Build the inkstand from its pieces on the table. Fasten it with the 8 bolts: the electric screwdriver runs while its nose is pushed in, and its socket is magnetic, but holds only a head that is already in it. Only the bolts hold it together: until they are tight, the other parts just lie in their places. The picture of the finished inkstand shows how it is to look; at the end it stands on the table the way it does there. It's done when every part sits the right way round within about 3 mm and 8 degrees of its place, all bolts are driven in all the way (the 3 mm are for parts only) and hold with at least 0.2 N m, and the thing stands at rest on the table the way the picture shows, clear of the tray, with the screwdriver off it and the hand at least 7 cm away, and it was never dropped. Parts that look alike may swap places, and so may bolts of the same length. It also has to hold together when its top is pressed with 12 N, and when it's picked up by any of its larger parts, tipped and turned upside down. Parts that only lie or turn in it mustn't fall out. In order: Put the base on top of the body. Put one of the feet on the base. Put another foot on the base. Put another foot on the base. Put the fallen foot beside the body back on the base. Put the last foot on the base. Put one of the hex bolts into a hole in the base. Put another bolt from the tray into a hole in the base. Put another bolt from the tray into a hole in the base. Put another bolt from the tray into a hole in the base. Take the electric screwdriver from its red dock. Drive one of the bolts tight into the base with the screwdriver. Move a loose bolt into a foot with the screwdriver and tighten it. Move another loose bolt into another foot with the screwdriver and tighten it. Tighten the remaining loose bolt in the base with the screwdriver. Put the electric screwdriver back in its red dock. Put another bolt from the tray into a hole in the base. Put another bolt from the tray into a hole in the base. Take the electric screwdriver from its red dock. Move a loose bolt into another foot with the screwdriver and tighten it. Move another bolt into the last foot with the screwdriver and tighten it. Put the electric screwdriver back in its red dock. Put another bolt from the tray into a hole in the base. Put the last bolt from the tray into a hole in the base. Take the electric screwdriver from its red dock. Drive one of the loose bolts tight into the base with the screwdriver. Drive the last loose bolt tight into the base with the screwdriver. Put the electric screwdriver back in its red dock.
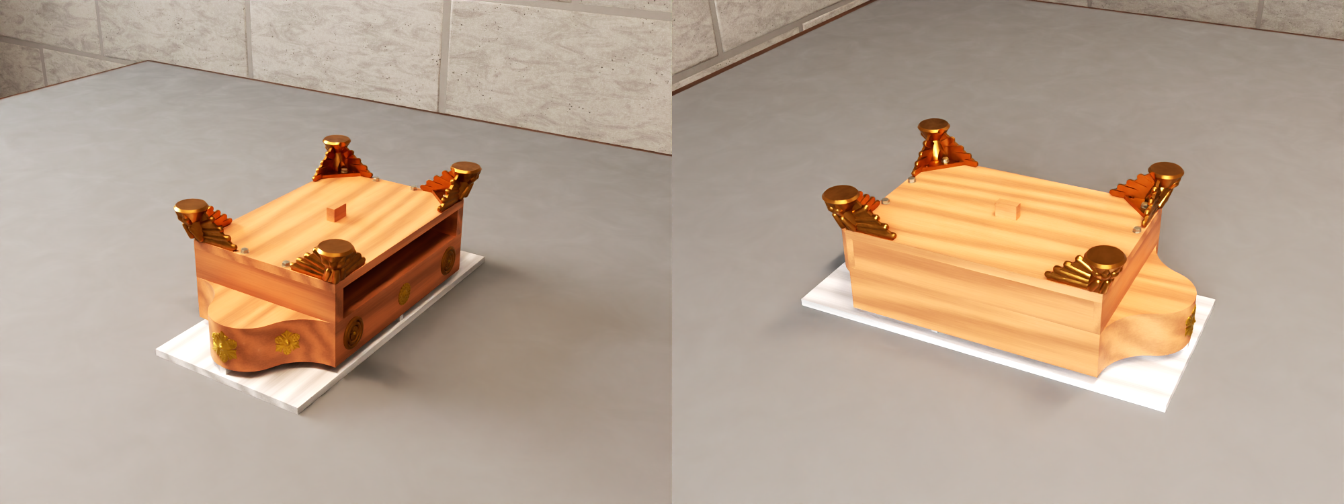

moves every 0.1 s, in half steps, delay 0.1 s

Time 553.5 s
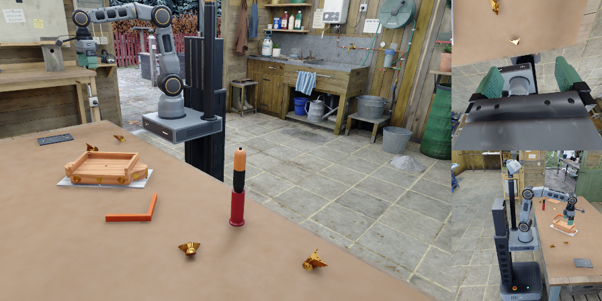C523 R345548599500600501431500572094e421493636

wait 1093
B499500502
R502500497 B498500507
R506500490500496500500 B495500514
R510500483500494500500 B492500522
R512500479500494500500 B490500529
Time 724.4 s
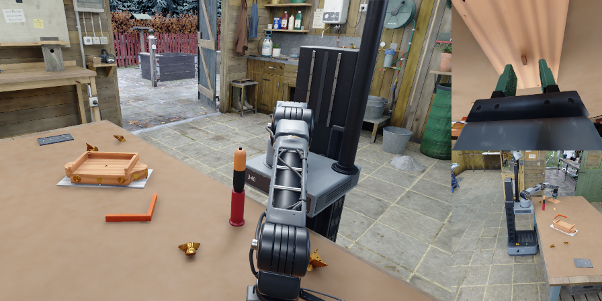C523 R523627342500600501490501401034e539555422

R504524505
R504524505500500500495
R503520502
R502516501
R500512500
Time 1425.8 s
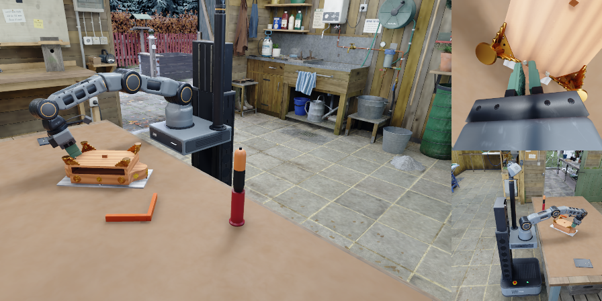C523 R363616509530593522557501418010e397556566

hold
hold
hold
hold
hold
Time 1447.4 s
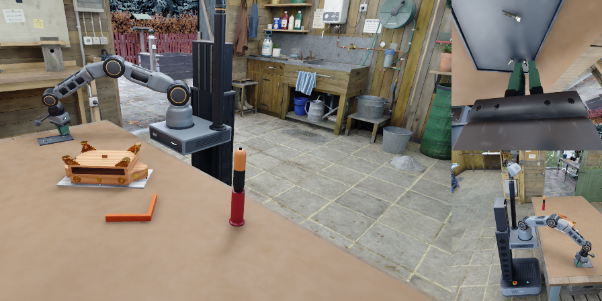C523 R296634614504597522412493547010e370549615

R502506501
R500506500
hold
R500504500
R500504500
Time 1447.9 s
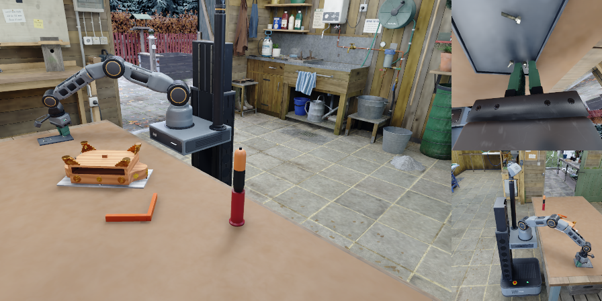C523 R296635615504597522412493547010e369549615

R500506500
hold
hold
R500500500
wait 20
R500502500500500500489
hold
hold
hold
hold
hold
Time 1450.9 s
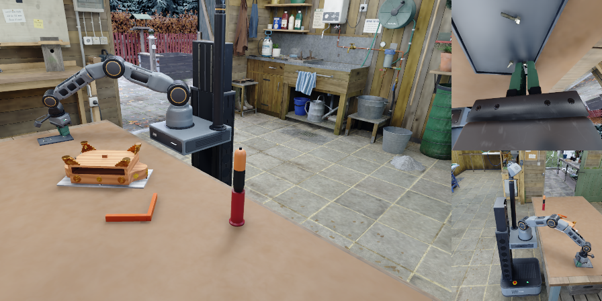C523 R296635615504597522412493547006e369549615

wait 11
R500500500
R500498500
R500494500500498500500
R500490500500496500500
R500486500500488500500
R500486500500478500500
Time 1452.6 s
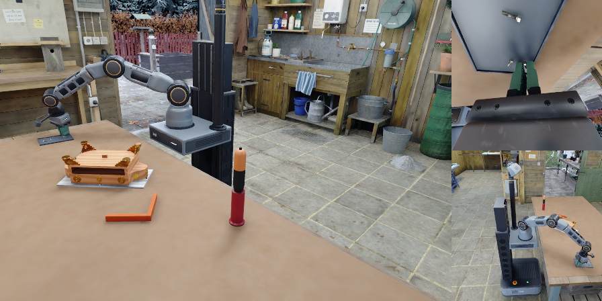C523 R296634615504597522411493545006e370548615

R501486498500466500500
R501492498500456500500
R501496498500448500500
R503498499500446500500
R503502499500450500500
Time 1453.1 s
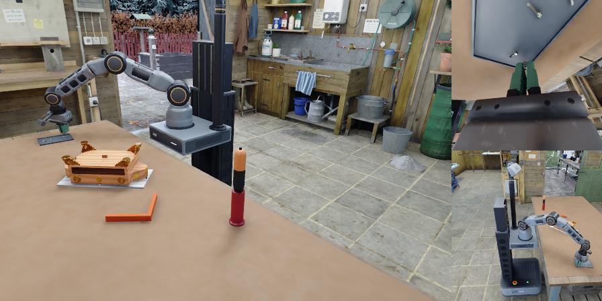C523 R297631614496598522401494510006e373543616

R503506499500458500500
R501508498500468500500
R501508498499480502500
R500508500499490502500
R500506500
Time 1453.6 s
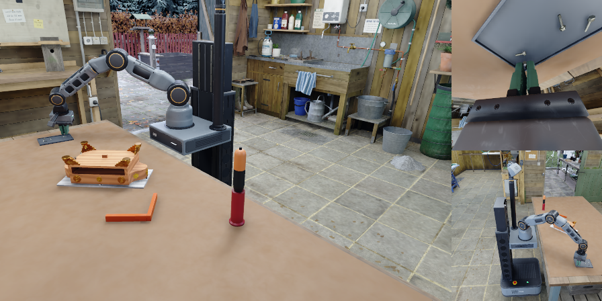C523 R297633614490598519402494480006e374540616

R500506500
hold
hold
hold
hold
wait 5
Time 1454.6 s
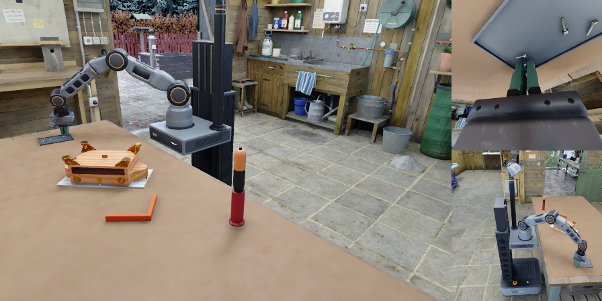C523 R297634614489598519402493480006e374541616

R500502500
R500504500
R500506500
R500506500
hold
R500504500
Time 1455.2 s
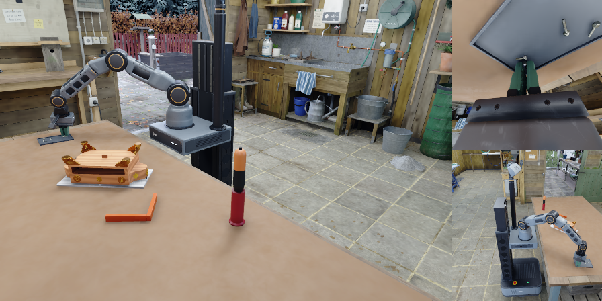C523 R297635614489598519402493480006e373541616

R500504500501500498500
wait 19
R500504500500500500515
R500504500500500500505
hold
hold
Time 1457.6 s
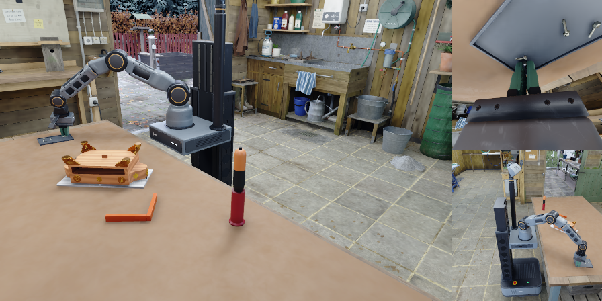C523 R297635614490598519402494480011e373542616

R500502500
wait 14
R500500500
R500498500
R500494500
R497488501502500501504
R497486501509500501500
R500488500516500500500
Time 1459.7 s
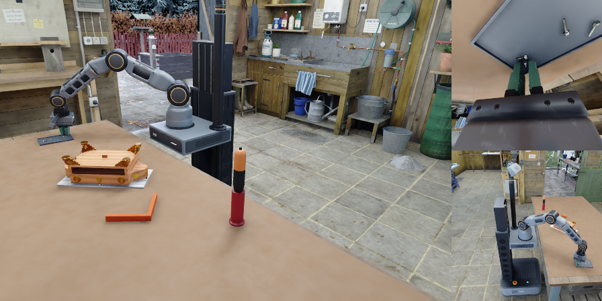C523 R297634614490597520402494479011e373541615

R501492498529502501500
R500494500539502505500
R500496500548500506500
R502496501552500506505
R499494497554500507500
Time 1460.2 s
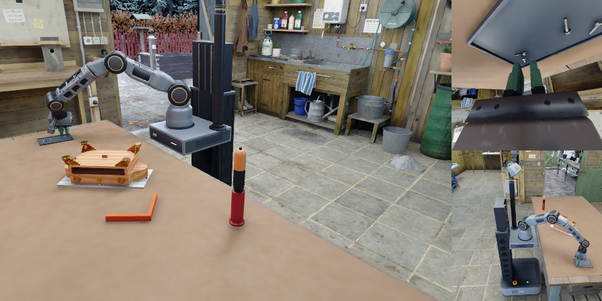C523 R297632614487586550402497479019e373545607

R499492497554502507500
R499492497551500508500
R499494497544500508503
R501494498532500505500
R501496498521500503500
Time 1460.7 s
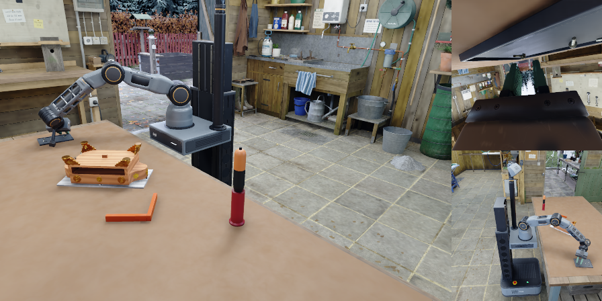C523 R297630613482555581402500479023e371556599

R501498498511500502500
hold
hold
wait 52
R500500500502500501496
hold
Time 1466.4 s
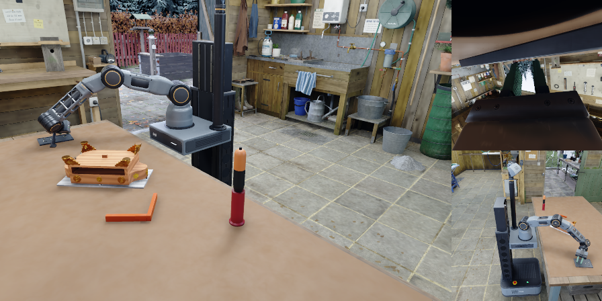C523 R297629613482550585402500479023e371558598

R501502498500500500489
R503504499
R503506499500500500496
R501506498
R501506498
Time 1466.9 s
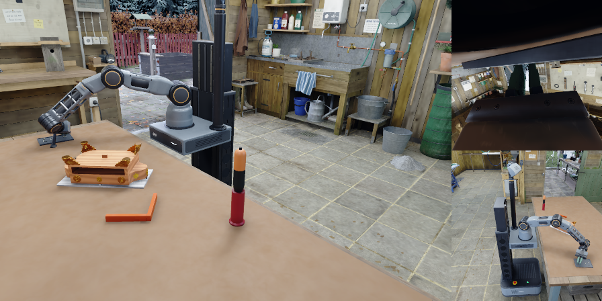C523 R297630613481549585402500479010e371558598

R500506500
R500506500
R500506500
R500504500
R500504500
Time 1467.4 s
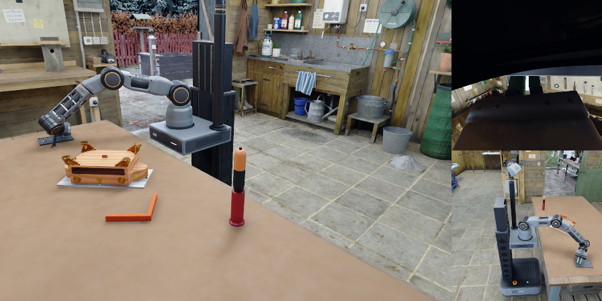C523 R297632613481549585402500479010e371559597

R500506500
hold
R500504500
hold
R500500500
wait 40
R500500500500500500490
hold
hold
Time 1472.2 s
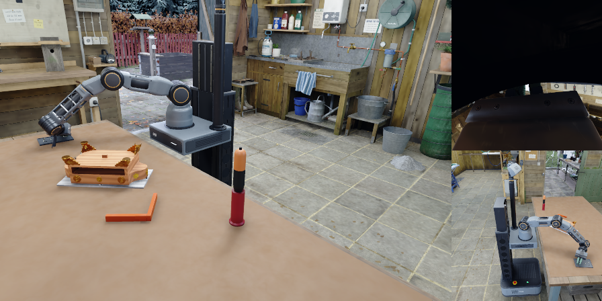C523 R297632613481549585402500479010e371560597

hold
hold
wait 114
R500496500
R500490500
R505480496499504502500
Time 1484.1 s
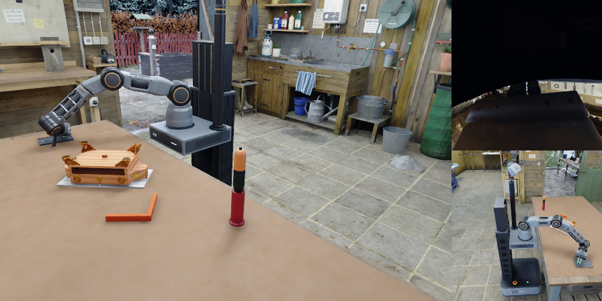C523 R297631613481549585402500479006e371559597

R514472488497508505500
R530464474492514509500
R547460461489520514500
R564458445487528522500
R577460434484534527500
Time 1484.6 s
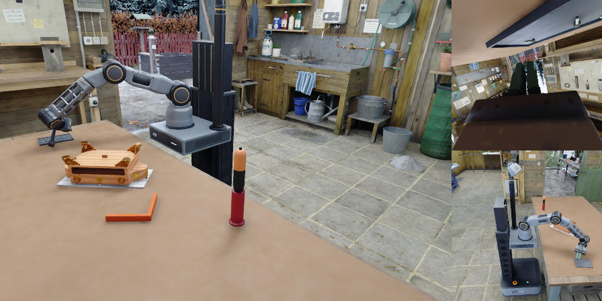C523 R306622605487554583401488493006e376549595

R585462428481538528500
R588464427481540528500
R589464425481540528500
R588466424480540530500
R588470424480540530500
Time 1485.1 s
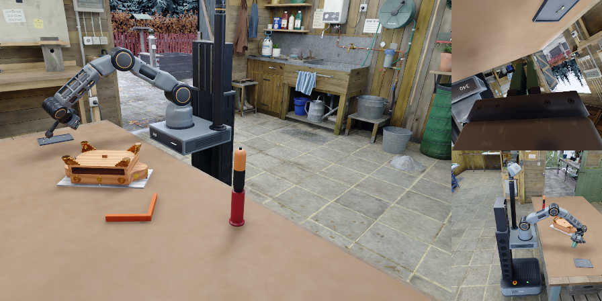C523 R329613586498566575411464529006e388535590

R588472424480542530500
R588474424480542530500
R588474424480542530500
R590478424480540530500
R590480424480540530500
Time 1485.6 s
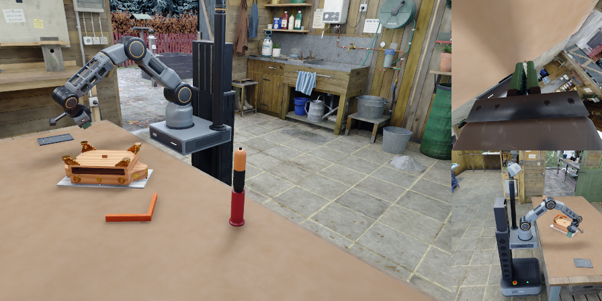C523 R351606567502578562440451564006e402524588

R590484421480542530500
R588486420480542530500
R587488417479542532500
R587490417479542532500
R586492419479542532500
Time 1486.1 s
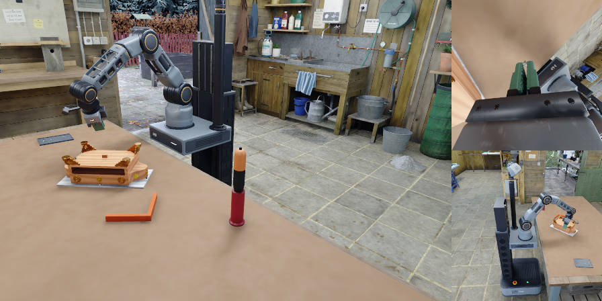C523 R374603547498589546482454587006e415518586

R585494421479542532500
R587496422479542532500
R588498420479540532500
R589500418479540532500
R587502422479540532500
